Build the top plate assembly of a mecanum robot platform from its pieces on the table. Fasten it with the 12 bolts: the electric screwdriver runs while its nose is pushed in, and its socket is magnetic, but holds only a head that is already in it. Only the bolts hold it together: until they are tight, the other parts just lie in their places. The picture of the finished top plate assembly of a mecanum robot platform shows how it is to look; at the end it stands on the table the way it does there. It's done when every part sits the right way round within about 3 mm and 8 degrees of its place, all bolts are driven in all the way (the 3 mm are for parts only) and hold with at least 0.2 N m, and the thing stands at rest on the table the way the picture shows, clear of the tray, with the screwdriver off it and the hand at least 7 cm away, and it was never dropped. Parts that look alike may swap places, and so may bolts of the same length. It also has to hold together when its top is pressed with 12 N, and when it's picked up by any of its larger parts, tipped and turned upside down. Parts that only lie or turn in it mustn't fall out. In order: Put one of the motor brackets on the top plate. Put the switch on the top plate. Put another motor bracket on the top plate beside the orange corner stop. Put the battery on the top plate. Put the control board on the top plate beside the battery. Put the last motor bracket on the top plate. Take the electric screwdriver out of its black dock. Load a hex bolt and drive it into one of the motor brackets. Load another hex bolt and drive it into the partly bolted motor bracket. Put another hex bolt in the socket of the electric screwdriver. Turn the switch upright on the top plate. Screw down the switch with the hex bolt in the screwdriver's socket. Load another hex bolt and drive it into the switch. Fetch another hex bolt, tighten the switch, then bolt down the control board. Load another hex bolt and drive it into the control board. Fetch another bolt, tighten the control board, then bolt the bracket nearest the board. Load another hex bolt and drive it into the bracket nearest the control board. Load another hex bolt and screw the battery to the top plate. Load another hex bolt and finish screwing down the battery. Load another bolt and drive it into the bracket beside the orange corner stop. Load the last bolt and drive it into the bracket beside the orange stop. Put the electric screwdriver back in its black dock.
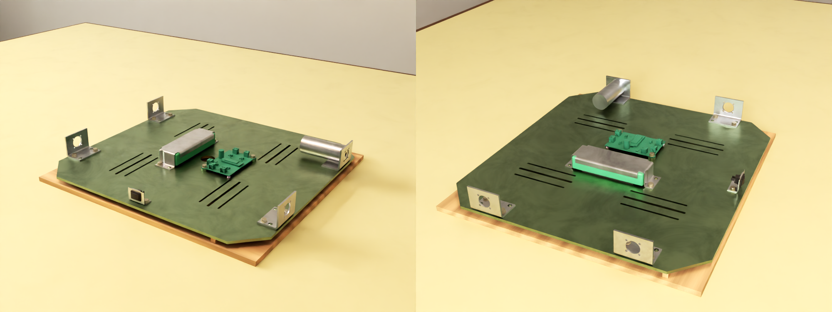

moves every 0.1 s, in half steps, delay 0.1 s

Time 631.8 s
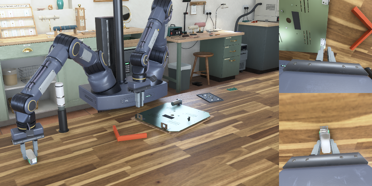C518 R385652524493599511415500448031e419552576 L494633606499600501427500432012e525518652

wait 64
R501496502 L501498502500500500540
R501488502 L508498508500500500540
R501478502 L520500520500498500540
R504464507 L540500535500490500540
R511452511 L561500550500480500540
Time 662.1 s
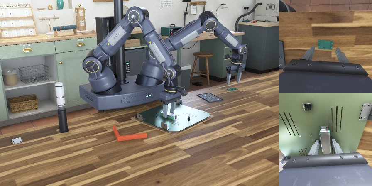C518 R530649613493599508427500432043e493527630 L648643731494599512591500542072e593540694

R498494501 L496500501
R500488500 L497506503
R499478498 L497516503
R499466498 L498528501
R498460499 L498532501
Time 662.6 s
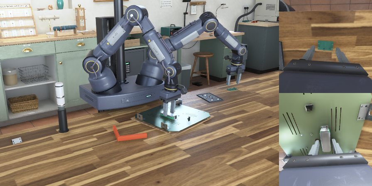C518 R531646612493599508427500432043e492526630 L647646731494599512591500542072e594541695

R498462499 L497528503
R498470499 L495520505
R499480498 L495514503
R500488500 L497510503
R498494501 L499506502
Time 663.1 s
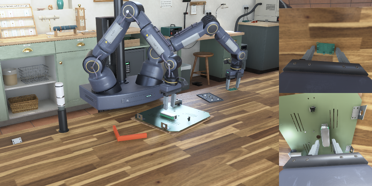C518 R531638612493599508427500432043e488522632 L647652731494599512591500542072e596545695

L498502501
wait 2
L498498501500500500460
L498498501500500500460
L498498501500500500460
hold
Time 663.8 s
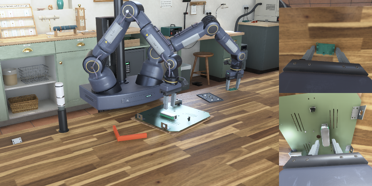C518 R531637612493599508427500432043e487521632 L647653732494599512591500542072e597546695

L498498501499500498460
L498498501499500498490
L498498501500500500490
L498498501500500500490
hold
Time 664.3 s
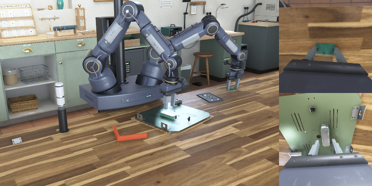C518 R531637612493599508427500432043e487521632 L647653732494599512591500542061e597546695

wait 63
R491500498500500500505 L498494501
R480500493 L498486501
R460500484502500499500 L495470497
R436500469 L490454494500502500500
R418502458504500499500 L478446481500508500500e472460487
R415502446506500498500 L458450459500518500500
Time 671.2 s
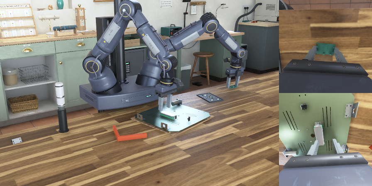C518 R523638608493599509427501432048e483519628 L646648731495599512591500541061e594541695

R421502436508500498500e459496449 L444460445501524502500
R425500429510498497500 L438466438501524502500
R429500426510498497500 L436474436500522500500
R432502423507500496500 L437478440500522500500
R433502420507502494500 L439480442501522502500e448460485
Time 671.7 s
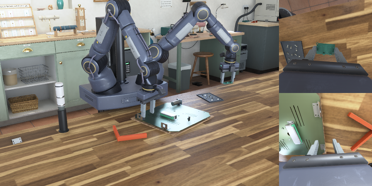C518 R501638590495598517428508432048e470518613 L632637716497599513598500522061e580525690

R433500420507502494500 L439484440501520502500
R431500421506500492500 L437486436500520500500
R429500426504500493500 L438488438500520500500
R423500429504502493500 L436490438500520500500
R422502432502504493500 L438492438498518501500e458478490
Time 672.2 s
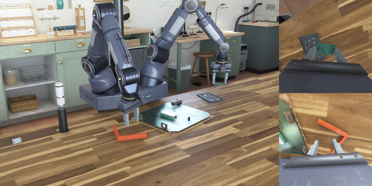C518 R483639568502597523428517433048e456522599 L615633699500599514600500502061e565515688

R419504435500504494500 L440494437498518501500
R418504439498502494500 L437494436501520502500
R415504444498504494500e462518475 L437492434501520502500
R408502448497504495500 L437492434500520500500
R403500453495504495500 L437494434500520500500
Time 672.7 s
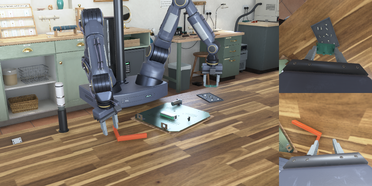C518 R460640551509597524427523436048e444527591 L598632681502599514599501483061e554509685

R402496458495506497500 L436496438500518500500
R400496465496506499500 L434498439498518501500
R398498473494504500500 L434500439499520502500
R394500483492504500500 L436500436501520502500e463500470
R390500490492504502500 L433502435500520500500
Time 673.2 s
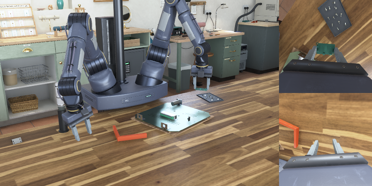C518 R433640540513597519425522438048e431531587 L580631664504599513594500465061e544507682

R394500497495504503500 L436502436498520501500
R392494506493504506500 L437504436498522501500
R394492514493504506500 L440506437501522502500
R396492521495506505500 L440508437501520502500
R397490525496506507500 L439510435498520501500e463512460
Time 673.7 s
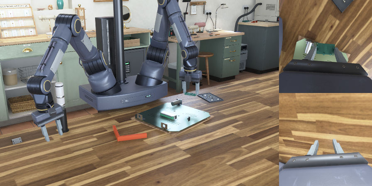C518 R403639540510599513422516440048e418532589 L563632646507599513585501447061e534508673

R400490531494504510500 L437512436498522501500
R406492535497502511500 L441516441498524501500
R407492545497504511500e481494513 L444522445499522502500
R411492553497504511500 L455530454501518502500
R410492557499504511500 L471538470500512500500
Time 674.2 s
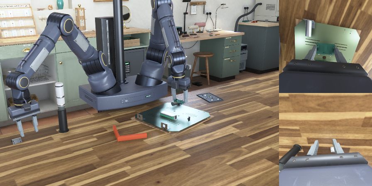C518 R376638548502600509418507443048e410530593 L546636628509599511572501431061e525512661

R426502551501504510500 L488538487498506501500
R446518539500502508500 L498534494
R471526524499500504500 L502524499
R489524511 L501516502
R497516505 L501510504
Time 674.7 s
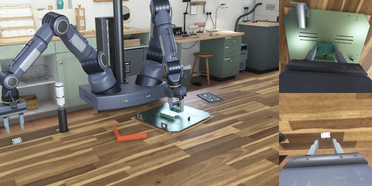C518 R358641560495600508417500445048e405531595 L542646623510599510568501426060e523519652

R502508501
hold
L501498502
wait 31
L502500501
L502502501
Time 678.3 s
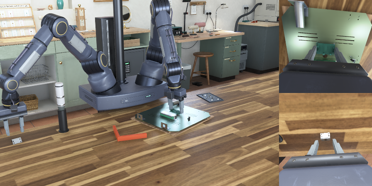C518 R358643560495600508417500445048e404532594 L542647623510599510568501426060e523519651

L501504502
L501504502
hold
L501500504
L501502504
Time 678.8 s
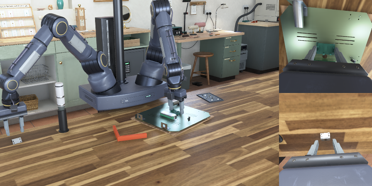C518 R358643560495600508417500445048e404532594 L542648623510599510568501426060e523520650

hold
hold
L500500500
hold
L501500502
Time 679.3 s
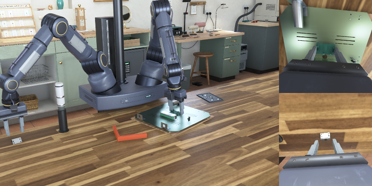C518 R358643560495600508417500445048e404532594 L542649623510599510568501426060e523520650

hold
hold
hold
hold
hold
hold
hold
hold
hold
hold
hold
hold
hold
hold
hold
hold
hold
hold
hold
hold
hold
hold
hold
hold
hold
hold
hold
hold
hold
hold
hold
hold
L503500503
hold
L501502504
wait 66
L501502502499500498514
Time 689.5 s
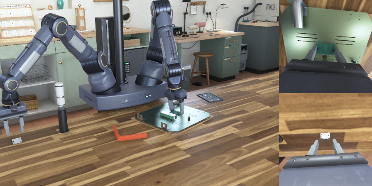C518 R358643560495600508417500445048e404532594 L542649623510599510568501426060e524520649

L501502502499500498512
hold
hold
R501498502 L501498502
R499502502 L500486500
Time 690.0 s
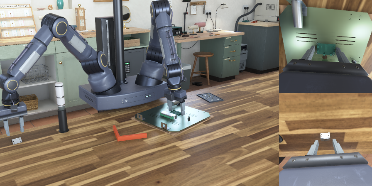C518 R358643560495600508417500445048e404532594 L542649623510599510568501426072e523521649

R499510502 L498474501
R501522502498498501500 L496462501
R501528504498496501500 L496458501e492478531
R502524506 L498466501
R501520504 L500480500
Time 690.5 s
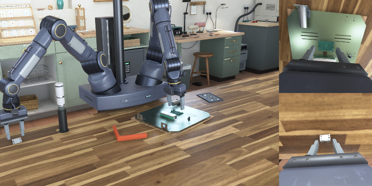C518 R358648560494600508418500443048e403535593 L541641623510599510568500426072e522516655

R501514502 L500492500
R498510501
R499506502
R499504504
hold
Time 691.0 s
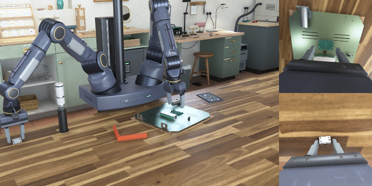C518 R357652560494600507418500443048e402537591 L541639623510599510568501426072e522515657

R501500502
R501498502500500500460
R501498502500500500460
R501498502500500500460
hold
R501498502500500500460 L501498502
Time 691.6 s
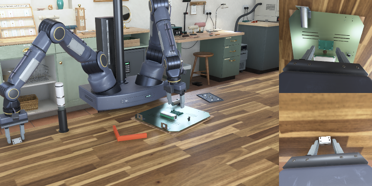C518 R357652560495600508418500443040e402537591 L541639623510599510568501426072e522515657

hold
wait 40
R501492502 L501496502
R501480502 L501492502
R501462502 L502482501499500502460
R503438503499502498500 L502470501499500504460
